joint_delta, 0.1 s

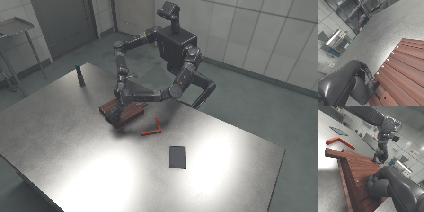R joints 82 24 -88 91 46 -32 35, 572 75 37, 22 28 -93, 60 71 36, 0, tips 34 68 98, 21 43 63, 5 40 64, -10 38 59, -22 37 55. L joints 74 24 -45 57 49 -66 5, 721 223 44, 0 0 -100, -97 25 0, 0, tips 17 -38 106, 20 -54 108, 7 -45 62, -10 -43 56, -22 -42 51. Torso joints 189. Base. Camera 1042 1152 1059, -43 -59 -68, -81 59 1

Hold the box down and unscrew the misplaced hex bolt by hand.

R486496495492478499503500t499488509i500499500m500500500r500500501l500500500 L501499500497500500498500t502487493i501512492m500500500r500500500l500500500 T499 B500500500
